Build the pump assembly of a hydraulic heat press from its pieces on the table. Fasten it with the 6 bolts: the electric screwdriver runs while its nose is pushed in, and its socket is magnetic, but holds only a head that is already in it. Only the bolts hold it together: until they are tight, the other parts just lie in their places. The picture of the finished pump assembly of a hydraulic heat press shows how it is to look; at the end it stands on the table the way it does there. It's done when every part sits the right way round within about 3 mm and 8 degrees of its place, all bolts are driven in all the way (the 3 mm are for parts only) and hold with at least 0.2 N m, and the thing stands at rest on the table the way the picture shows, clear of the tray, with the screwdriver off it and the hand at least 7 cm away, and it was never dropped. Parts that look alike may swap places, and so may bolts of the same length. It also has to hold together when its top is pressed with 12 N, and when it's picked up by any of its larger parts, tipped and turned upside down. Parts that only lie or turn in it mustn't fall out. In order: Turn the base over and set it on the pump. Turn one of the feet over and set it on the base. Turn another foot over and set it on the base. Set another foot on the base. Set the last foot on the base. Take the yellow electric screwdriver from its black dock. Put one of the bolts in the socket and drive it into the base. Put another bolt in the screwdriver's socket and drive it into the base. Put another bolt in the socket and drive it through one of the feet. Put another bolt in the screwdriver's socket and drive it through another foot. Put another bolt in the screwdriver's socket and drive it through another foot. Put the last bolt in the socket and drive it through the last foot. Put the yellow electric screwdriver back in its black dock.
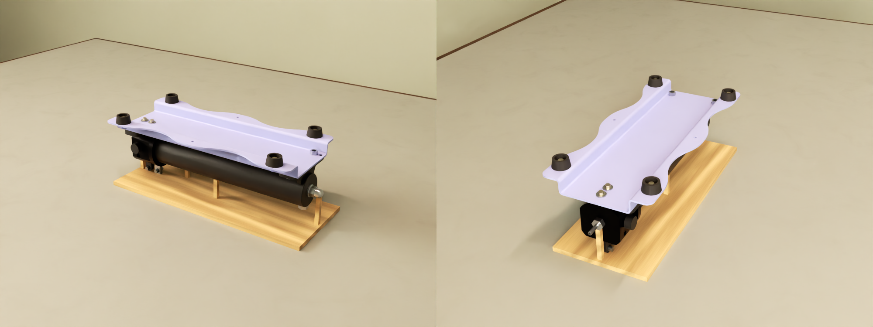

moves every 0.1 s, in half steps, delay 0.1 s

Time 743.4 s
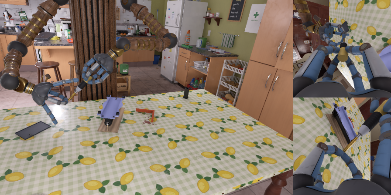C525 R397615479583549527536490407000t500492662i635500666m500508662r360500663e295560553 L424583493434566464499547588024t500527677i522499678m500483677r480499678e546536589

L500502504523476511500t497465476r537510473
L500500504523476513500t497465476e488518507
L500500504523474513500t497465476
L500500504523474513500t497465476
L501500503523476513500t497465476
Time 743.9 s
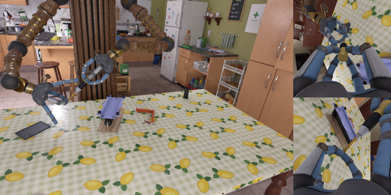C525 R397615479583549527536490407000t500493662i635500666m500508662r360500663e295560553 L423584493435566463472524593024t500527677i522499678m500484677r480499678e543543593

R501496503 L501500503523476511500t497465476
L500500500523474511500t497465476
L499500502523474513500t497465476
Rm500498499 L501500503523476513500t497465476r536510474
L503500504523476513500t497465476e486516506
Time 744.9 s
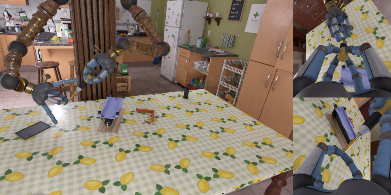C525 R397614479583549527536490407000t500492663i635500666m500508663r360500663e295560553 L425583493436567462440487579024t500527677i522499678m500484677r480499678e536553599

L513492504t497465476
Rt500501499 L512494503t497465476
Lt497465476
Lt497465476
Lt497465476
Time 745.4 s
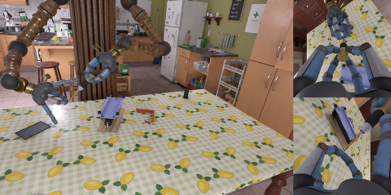C525 R397615479583549527536490407000t500493662i635500666m500507662r360500663e295560553 L427582493436567462440487579024t500527677i522499678m500484677r480499678e538553600

Lt497465476
Lt497465476
Lt497465476
Lt497465476m500523486
Lt497465476
Lt497465476
R499498502 L505496504t497465476
R492494498 L511492510t497465476
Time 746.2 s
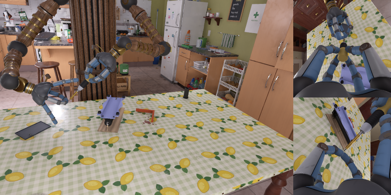C525 R397615479583549527536490407000t500493662i635500666m500507662r360500663e295560553 L427582493436567462440487579024t500527677i522499678m500484677r480499678e537552600

R481490493 L523486511501500498500t497465476
R464490487495496502500 L538480505504500491500t497465476
R455492483487492505500 L551478496508500484500t497465476e529452467
R460502481477488507500 L555480482511500477500t497465476
R469512481471484508500 L556482472517500470500t497465476
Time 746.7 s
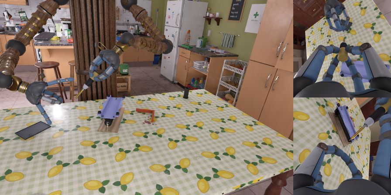C525 R390613476581551527539486409000t500493662i635500666m500507662r360500663e292557552 L435579494441573464439489578024t500527677i522499678m500483677r480499678e542547598

R475514483469482509500t500498500i504500498m500502500r499500499 L554482466518500468500t497465476e514412411
R477514487468482511500t500493501i508500494m500507501r496500496 L555482464516500468500t497465476
R480512490470480512500t500491501i509500493m500509501r495500496e489478481 L554482466516500468500t497465477
R483510489471478510500 L555480469516500468500t497465476
R484512488471478510500 L555480469517500466500t497465476
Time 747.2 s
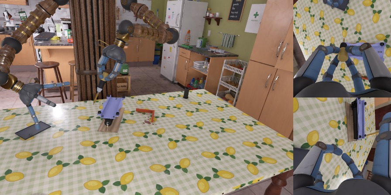C525 R382618471572565524556465425007t500486663i641500662m500513662r360500663e289553548 L451576485466591478436495577024t500527677i522499678m500483677r480499678e546524577

R483514489472478511500r495500496 L554482466518500467500t497465476
R479512488474478512500i501500499 L552486467518500468500t497465476
R479510488474476512500r498500498 L547498472514500471500t497465476r538510472e467446444
R481512489474476512500e493478477 L535520484509500482500t497465476
R482512487476476513500 L519534494504500491500t497465476
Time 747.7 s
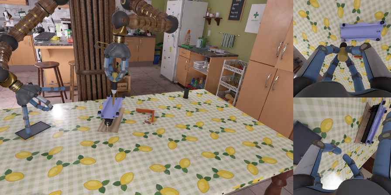C525 R376622466560577520575455451013t500483663i645500659m500516663r354500658e287549544 L466574476495600494436501577024t500527677i522499678m500483677r480499678e539506560

R484512488476474513500i502500498 L508530502t497465476
R484514488478472514500 L500520504t497465476
R483514485479472512500 L500510504498500499500t497465476
R482514487479474512500 L501506503t497465476
R481514489480474515500 Lt497465476
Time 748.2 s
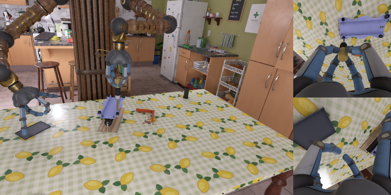C525 R370627462546587516588456483013t500483663i644500659m500516663r354500658e286543539 L469581475499600496436502577024t500527677i522499678m500483677r480499678e537508558

R481514489481472515500 Lt497465476
R481514489482470514500 Lt497465476
R479514488484470514500e503478470 L501496503t497465476
R480516486483470516500 Lt497465476
R482516487485470517500 Lt497465476
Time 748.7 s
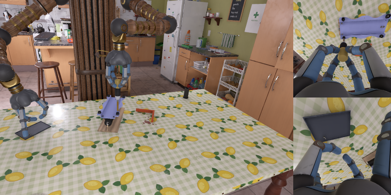C525 R364632457531595510593468516013t500483663i644500659m500516663r354500658e285538534 L469581475499600496436503577024t500527677i522499678m500483677r480499678e537508558

R484516488486470515500 Lt497465476
R481514489488470516500 Lt497465476
R481514489489468517500 Lt497465476
R481514489489468517500 Lt497465476
R483518489490468515500e516480468 Lt497465476
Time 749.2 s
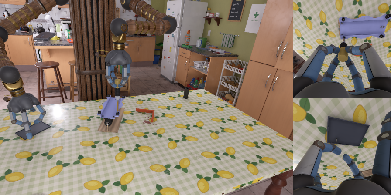C525 R358638453514599505587485547013t500483663i644500659m500516663r354500658e287533527 L469581475499600496436503577024t500527677i522499678m500483677r480499678e537508558

R485526490492472516500 Lt497465476
R487538494494478513500 Lt497465476
R492542498496484509500 Lt497465476
R497534501 Lt497465476
R501520503 Lt497465476
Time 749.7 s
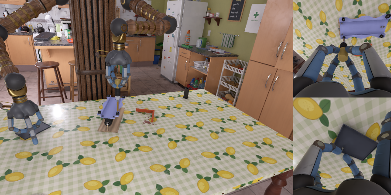C525 R353647450501600501574499568013t500483663i644500659m500516663r354500658e291532522 L469581475499600496436503577024t500527677i522499678m500483677r480499678e537508558

R500508504 Lt497465476
Lt497465476
Lt497465476m500523485
Lt497465476
Lt497465476
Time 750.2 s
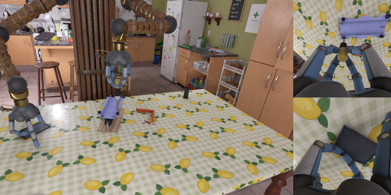C525 R353650450500600500573500568013t500483663i644500659m500516663r354500658e292533522 L469581475499600496436503577024t500527677i522499678m500483677r480499678e537508558

Lt497465476
Lt497465476
Lt497465476
Lt497465476
Lt497465476
Lt497465476
Lt497465476
Lt497465476
Lt497465476
Lt497465476
Lt497465476
Lt497465476
R501498503 L501500503t497465476
R501500503 L503504504t497465476
R501504503 L503506504t497465476
R501504503 L501504503t497465476
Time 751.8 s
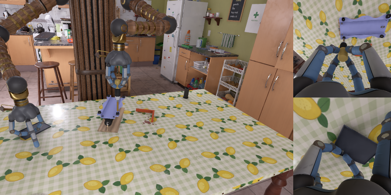C525 R353651450500600500573500568013t500483663i644500659m500516663r354500658e293533522 L469582475499600496436503577024t500527677i522499678m500483677r480499678e537508559

R501504503498498499500 L501504503t497465476
R501504503 L500502504t497465476
R501504503 L500500504t497465477r537510473
R502502501 Lt497465477
R502502501 Lt497465477
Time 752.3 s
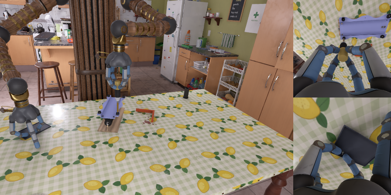C525 R353653450501600500573500569013t500483663i644500659m500516663r354500658e293534522 L469583475499600496436503577024t500527677i522499678m500484677r480499678e537509559

Lt497465476r538510472
Lt497465476
Lt497465477r537510473
Lt497465477
Lt497465477
Lt497465477
Lt497465477
Lt497465477
Lt497465477
Lt497465476r538510472
L503496504t497465476
Rt500500501 L503492504t497465477r537510473
Lt497465477
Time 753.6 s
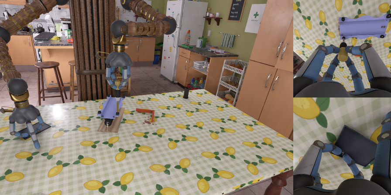C525 R354653450501600500573500568013t500484663i644500659m500516663r354500658e293535522 L469583475499600496436503577024t500527677i522499678m500484677r480499678e537509559

L500494504t497465476r538510472
Rm500500501 Lt497465476
L498498504t497465476
L499502502t497465476
L501504503t497465476
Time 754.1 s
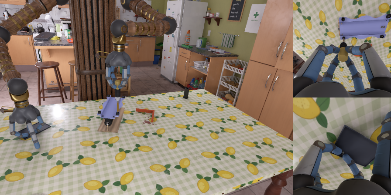C525 R354653450501600500573500568012t500484663i644500659m500516663r354500658e293535522 L469583475499600496436503577024t500527677i522499678m500484677r480499678e537509559

L501502503t497465476
Rm500501501 Lt497465476
Lt497465476
Lt497465476
Rt500499501 Lt497465476
Lt497465476
Rm500501500 Lt497465476
Lt497465476
Lt497465476
Lt497465476
Lt497465476
Rm499501501 L502498505t497465476
Rt500498501 Lt497465476
L500500504t497465476
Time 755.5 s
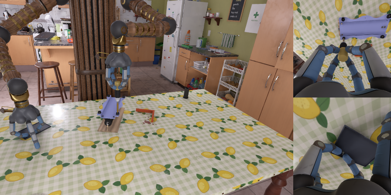C525 R354653450501600500573500568013t500484663i644500659m500516663r354500658e293535522 L469584475499600496436503577024t500527677i522499678m500484677r480499678e537510559

L500502504t497465476
L501504503t497465476
Rm500501501 L502504501t497465476
Lt497465476r537510473e496494494
Lt497465476
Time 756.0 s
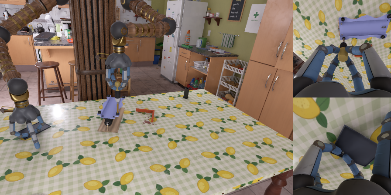C525 R354653450501600500573500568013t500483663i644500659m499516663r354500658e293535522 L469585475499600496436503577024t500527677i522499678m500484677r480499678e536510559

Lt497465477
Rm501501500 Lt497465477m500523486
Lt497465476
Lt497465476r538510472
Lt497465476
Rm500500501 Lt497465477r537510473
Rt500499501 Lt497465477
Lt497465477
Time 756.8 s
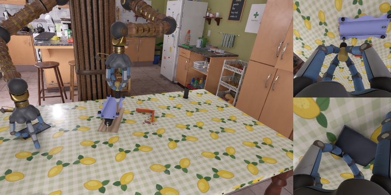C525 R354653450501600500573500568014t500483663i644500659m500517663r354500658e293535522 L469585475499600496436503577024t500527677i522499678m500484677r480499678e537509559

Lt497465476r538510472
Lt497465476
L501496503t497465477
L501490503t497465477r537510473
Rt500500501 L501488503t497465476r538510472
Lt497465476
L501496503t497465476
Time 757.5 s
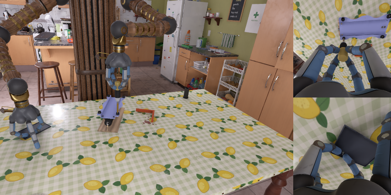C525 R354653450501600500573500568013t500484663i644500659m500516663r354500658e293535522 L469584475499600496436503577024t500527677i522499678m500484677r480499678e537509559

L499500502t497465476
L499502502t497465476
L501504503t497465477
Rt500499500 L503504504t497465476
Lt497465476r537510473
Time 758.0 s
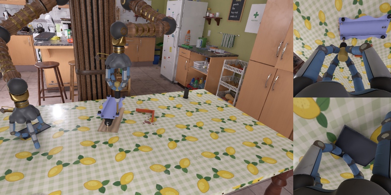C525 R354653450501600500573500568013t500484663i644500659m500517663r354500658e293535522 L468585475499600496436503577024t500527677i522499678m500484677r480499678e536510559

Lt497465476
Lt497465476r538510472
Lt497465476
Lt497465477
Lt497465477r537510473
Rt500500501m499500500 Lt497465476
Lt497465476r537510472
Lt497465476r538510472
Lt497465476
L501500503t497465477r537510473
L501496503t497465477
L503490504t497465476r538510472
Rm501500500 Lt497465476
Lt497465476
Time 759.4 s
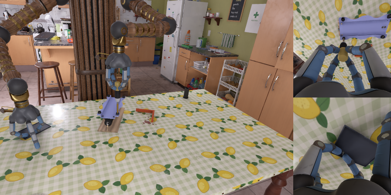C525 R354653450501600500573500568013t500484663i644500659m499516663r354500658e293535522 L469585475499600496436503577024t500527677i522499678m500484677r480499678e537509559

L500498504t497465476
L500502504t497465476
L501504503t497465476
L501504503t497465476
Lt497465476
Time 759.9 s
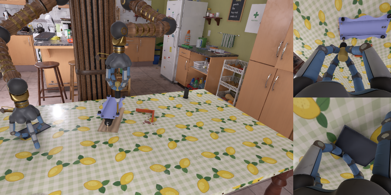C525 R354653450501600499573500568013t500484663i644500659m500516663r354500658e293535522 L469585475499600496436503577024t500527677i522499678m500484677r480499678e537510559

Lt497465477r537510473
L503502504t497465476
Lt497465476r537510472
Lt497465476
Lt497465476
Lt497465476
Lt497465476
Lt497465476
Rm499500500 Lt497465476
Rt500499500 Lt497465476
Lt497465476
Lt497465476
Rt500504500i502500498m500496500 Lt497465476
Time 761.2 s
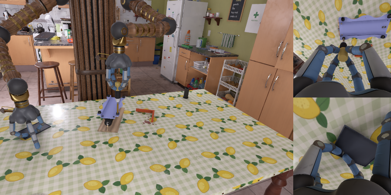C525 R354653450501600500573500568013t500484662i644500659m500516662r354500658e293535522 L469585475499600496436503577024t500527677i522499678m500484677r480499678e537510559

R501500503 L499504502t497465476
Rt500504500m500496500 L499508502t497465476
Rt500504501m500496501 L501510503t497465476
Rt500504501m500496501 L501510503t497465476r537510473
Rt500504501m500496501 Lt497465476
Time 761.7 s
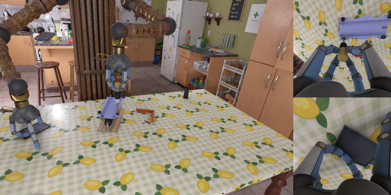C525 R354653450501600500573500568000t500490662i643500660m500510662r354500658e293535522 L469586475499600496436503577024t500527677i522499678m500484677r480499678e536511559

Rt500500499m500499499 Lt497465476
Rt500501499i500500499m500498498r504500504 Lt497465476
Ri499500501r506500505 Lt497465476
R501492503i499500501m500498500 Lt497465476
R501484503r504500503 Lt497465476
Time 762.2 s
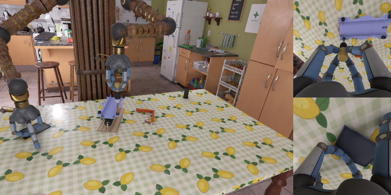C525 R354653450501600500573500568000t500492662i640500663m500508662r359500662e293535522 L469586475499600496436503577024t500527677i522499678m500484677r480499678e536511559

R501476503i499500500r504500503 Lt497465476
R500474504r504500503 Lt497465476r536510474
R500478504i499500500 Lt497465476
R499486502i496500503 Lt497465476r537510473
R502492501 Lt497465476
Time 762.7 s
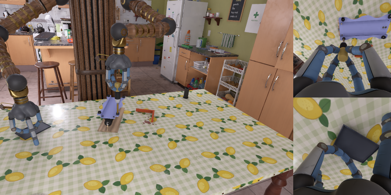C525 R353648450501600499573500568000t500492662i639500663m500507663r364500665e291533523 L469586475499600496436503577024t500527677i522499678m500484677r480499678e536511559

Lt497465476
Lt497465476m499523485
Lt497465476
Lt497465476r536510474
Lt497465476
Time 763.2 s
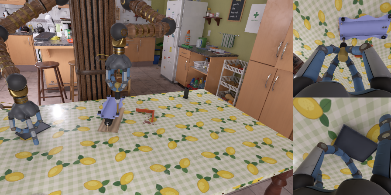C525 R353647450501600500573500568000t500492662i635500666m500507663r364500666e291532522 L469586475499600496436503577024t500527677i521499678m500484677r480499678e536511559

Lt497465477m500523486
Lt497465476
Lt497465476r537510473
Lt497465476
Lt497465476
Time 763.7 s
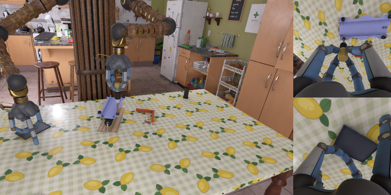C525 R353647450501600500573500568000t500492662i635500666m500507663r364500666e291532522 L469586475499600496436503577024t500527677i522499678m500484677r480499678e536511559

Lt497465476
Lt497465476
Lt497465476
Lt497465476
R501496503 Lt497465476
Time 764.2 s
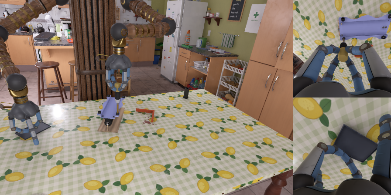C525 R353647450501600500573500568000t500492662i635500666m500507663r364500666e291532522 L469587475499600496436503577024t500527677i522499678m500484677r480499678e536511559

R502488501 L503506504t497465476
R504476502 L503508504t497465476
R509466504502508496500 Lt497465476
R512462508503516493500e494490499 Lt497465476
R516466512505522489500 L503506504t497465476
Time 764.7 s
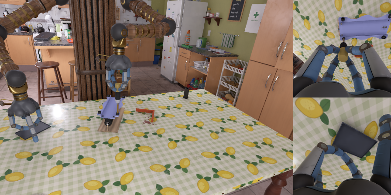C525 R355642451503600500576498565000t500492662i635500666m500507663r364500666e289531523 L469587475499600496436502577024t500527677i522499678m500484677r480499678e536511559

R521474517507528486500 Lt497465476
R524480519510530485500 Lt497465476
R523482516511530483500 Lt497465476
R523486518511530483500 Lt497465476
R523484518511530486500 Lt497465476
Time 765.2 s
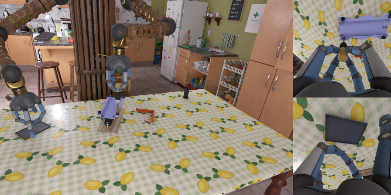C525 R361636455518598505589482541000t500492662i635500666m500507663r364500666e286533528 L469587475499600496436502577024t500527677i521499678m500484677r480499678e536511559

R526484519513530486500 Lt497465476
R527484518514530485500 L501506503t497465476
R526484519514530485500e505518513 Lt497465476r536510474
R524484519516530486500 Lt497465476i465516473m504523485r536507475
R524484519518528486500 Lt497465476r538508473
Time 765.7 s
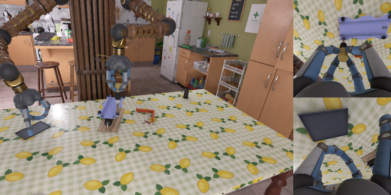C525 R369631460533594511593466510000t500492662i635500666m500507663r364500666e286539534 L469587475499600496436502577024t500527677i520498677m499484677r479500678e536511559

R523484518518528486500 L500506504t497465477i464514473r540508471
R522484515518528486500 Lt497465476
R523486518520526487500 Lt497465477r537509473
R522488519521526488500 L503506504t497465477r537509474
R523488520521526488500 Lt497465477r537509473
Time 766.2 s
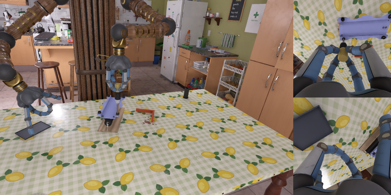C525 R375627464548586516587456478000t500492662i635500666m500507663r364500666e287545540 L469587475499600496436502577024t500527677i521499677m500484677r480499678e536511559

R526486519521526488500 Lt497465477
R527486518521524488500e510516507 Lt497465477
R524486519523524489500 Lt497465477
R522484519525524490500 Lt497465477
R523484520525522490500 Lt497465477
